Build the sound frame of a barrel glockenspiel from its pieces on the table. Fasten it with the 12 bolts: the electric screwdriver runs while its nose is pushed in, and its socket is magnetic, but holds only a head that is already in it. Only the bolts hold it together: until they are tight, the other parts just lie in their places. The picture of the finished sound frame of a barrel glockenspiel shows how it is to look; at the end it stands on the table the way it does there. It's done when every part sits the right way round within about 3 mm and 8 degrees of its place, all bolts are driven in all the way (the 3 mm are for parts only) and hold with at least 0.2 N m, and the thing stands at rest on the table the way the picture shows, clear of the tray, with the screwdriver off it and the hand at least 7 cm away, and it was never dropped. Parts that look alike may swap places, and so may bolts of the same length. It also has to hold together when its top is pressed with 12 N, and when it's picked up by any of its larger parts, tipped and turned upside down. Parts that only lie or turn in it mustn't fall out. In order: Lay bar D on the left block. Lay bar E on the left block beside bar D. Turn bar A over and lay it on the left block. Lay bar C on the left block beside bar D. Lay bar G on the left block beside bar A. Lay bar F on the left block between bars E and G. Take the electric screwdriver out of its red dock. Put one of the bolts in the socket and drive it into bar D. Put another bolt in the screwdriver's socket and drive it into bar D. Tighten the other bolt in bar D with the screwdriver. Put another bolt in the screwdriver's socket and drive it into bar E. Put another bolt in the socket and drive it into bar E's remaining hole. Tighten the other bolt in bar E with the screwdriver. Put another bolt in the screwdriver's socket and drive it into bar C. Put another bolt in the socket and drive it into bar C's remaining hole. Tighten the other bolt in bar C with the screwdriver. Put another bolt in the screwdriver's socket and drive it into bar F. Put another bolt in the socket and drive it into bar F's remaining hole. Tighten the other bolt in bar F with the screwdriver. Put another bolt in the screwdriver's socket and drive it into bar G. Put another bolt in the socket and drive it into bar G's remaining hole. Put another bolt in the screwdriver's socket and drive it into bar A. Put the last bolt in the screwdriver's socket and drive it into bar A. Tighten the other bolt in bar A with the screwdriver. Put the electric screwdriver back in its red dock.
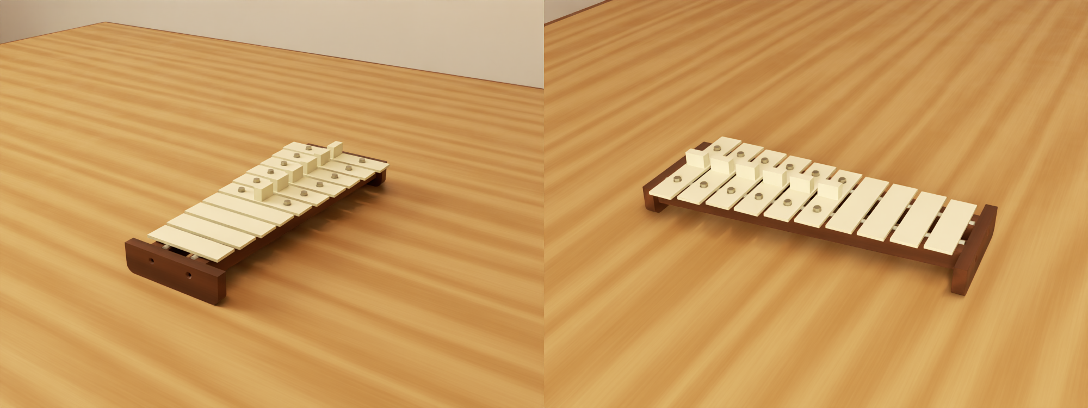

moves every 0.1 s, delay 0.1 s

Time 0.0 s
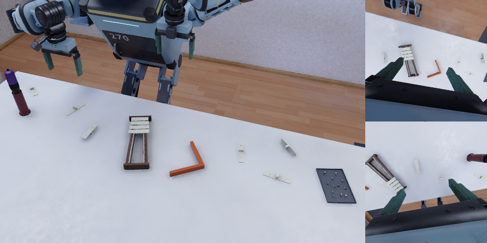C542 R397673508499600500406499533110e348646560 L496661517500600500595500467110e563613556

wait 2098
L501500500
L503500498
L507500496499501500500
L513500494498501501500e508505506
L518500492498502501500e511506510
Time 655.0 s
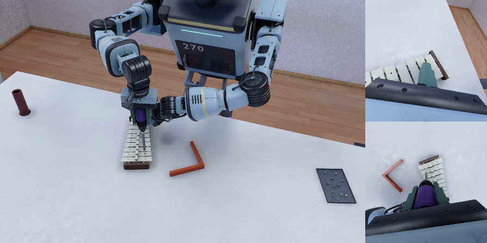C542 R468696464499600501400499507037e431648531 L457733509438567542556500583000e566674484

R500498500 L513478491492507502500
L527484482486514505500e524486492
L538491475481520507500
L542494473478523508500
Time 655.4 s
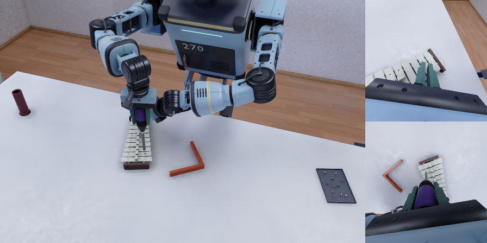C542 R468696464499600500400499507037e431647531 L466725503441570540567516572006e576667480

R502499502 L542497475478524507500
R504496505 L544497476479525507500e536495496
R508492509 L544498478480525506500
R513487515 L546500478480525506500
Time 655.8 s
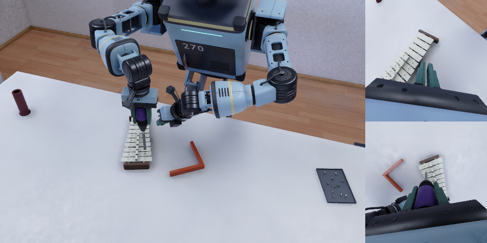C542 R469695466499600501400499507037e430647531 L485724492447577536584542534006e592666479

R518482520 L546500480480526506500
R521480524 L548502482480527505500e536496504
R522478526 L548503483481527505500
R522478525 L548503484482527505500
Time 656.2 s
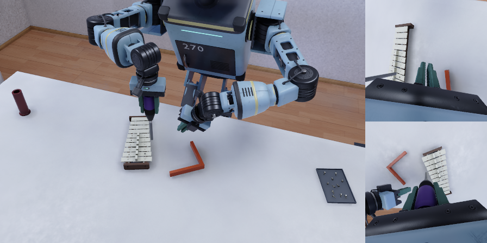C542 R477688475499600500400499507037e428643533 L506724484453583531584553485006e609665481

R521481524 L549504484483528504500e535497509
R518484520500500500500 L548503484483528503500
R513488515 L547503485483529503500
R508491510 L548503485484530503500
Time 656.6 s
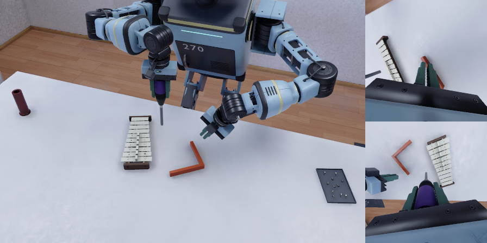C542 R485680485499600500400499507037e429639534 L528725477460588526564547439006e624664486

R505495506 L548503484485529503500e529497515
L547504484486529502500
L548504484486530502500
L548505484486530501500
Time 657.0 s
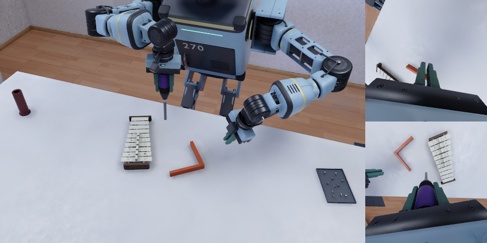C542 R487678487499600500400499507037e429638534 L549727470468592522527532409006e636664493

R500498500 L549503483486531501500
L550503484488531500500e521495516
L549503484489531500500
L547503483489531500500
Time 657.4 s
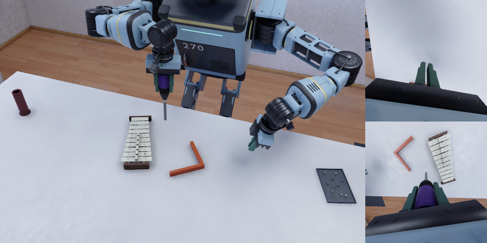C542 R487678487499600500400499507037e429638534 L571728463476596517482513402006e646662501

L547504484489531499500
L548504485490532499500
L549503484491533499500
L549503483491532498500
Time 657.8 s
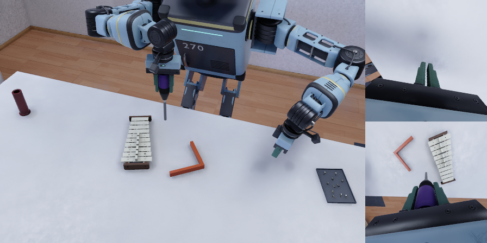C542 R487678487499600500400499507037e429638534 L593730456483598512438499421006e653662508

L549503483491532497500
L548502484492532497500
L548501484493533497500
L548502485494533496500
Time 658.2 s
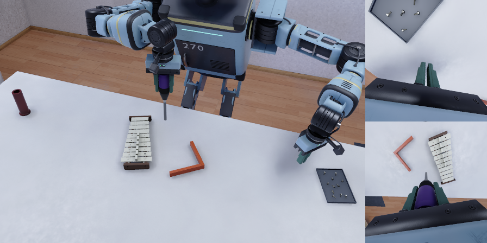C542 R487678487499600500400499507037e429638534 L614731449491599506408494460006e657662513

L546503485495531496500
L542504486496528496500
L532507489497522496500e501497501
L518513494498513498500
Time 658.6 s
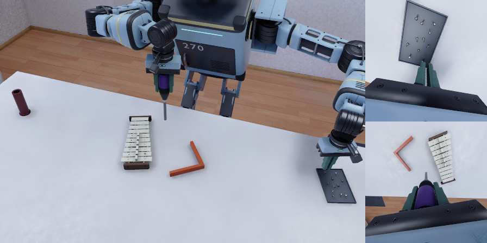C542 R487678487499600500400499507037e429638534 L634732444498600502400498504006e658661514

L508515497499506499500
L503514500
L500510500
hold
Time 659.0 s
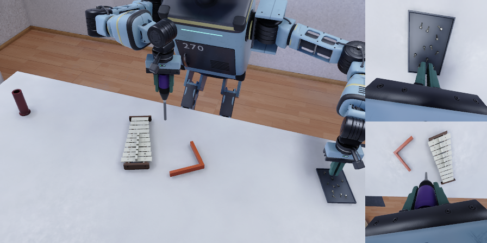C542 R487678487499600500400499507037e429638534 L637738442500600501401500513006e657662514

hold
L500499500499500500500
hold
hold
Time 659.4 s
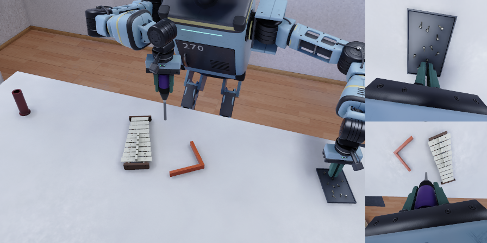C542 R487678487499600500400499507037e429638534 L637739442500600500401500513006e658662514

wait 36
L500502500
L500505500
L500507500
L500507500
